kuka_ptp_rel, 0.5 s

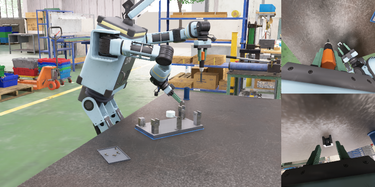R joints 106 -4 -128 107 -154 77 -55, 425 61 45, 70 16 -70, -22 97 0, 47. L joints 117 22 -80 78 -88 103 13, 562 119 316, 1 -1 -100, -69 -73 0, 30. Torso joints 444. Base. Camera 733 -1974 558, -26 94 -22, 96 27 0

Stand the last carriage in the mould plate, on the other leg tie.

R: PTP_REL {A1 -1.95, A2 -0.47, A3 -1.22, A4 -5.15, A5 -1.24, A6 -3.53, A7 -0.89}
L: PTP_REL {A1 0.01, A2 0.02, A3 0.00, A4 0.05, A5 0.01, A6 0.00, A7 0.03}
L: GRIP(0.0)
